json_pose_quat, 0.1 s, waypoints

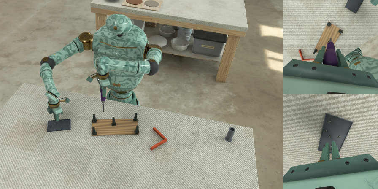R 576 -284 57, 0 0 -100, 60 80 0, 8. L 522 16 309, 0 -1 -100, -82 -57 0, 35. Base. Camera 1794 445 1441, -76 -12 -65, -21 98 7
{"right": {"position": [0.576, -0.284, 0.057], "rotation": [0.001, -0.319, -0.948, -0.002], "gripper": 0.008}, "left": {"position": [0.522, 0.016, 0.309], "rotation": [0.003, 0.886, -0.463, 0.004], "gripper": 0.035}, "base": [0.000, 0.000, 0.000]}

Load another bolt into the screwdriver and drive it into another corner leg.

{"right": {"position": [0.576, -0.284, 0.043], "rotation": [0.000, -0.321, -0.947, -0.005], "gripper": 0.018}, "left": {"position": [0.522, 0.016, 0.310], "rotation": [0.002, 0.886, -0.464, 0.004], "gripper": 0.025}, "base": [0.000, -0.001, 0.000]}
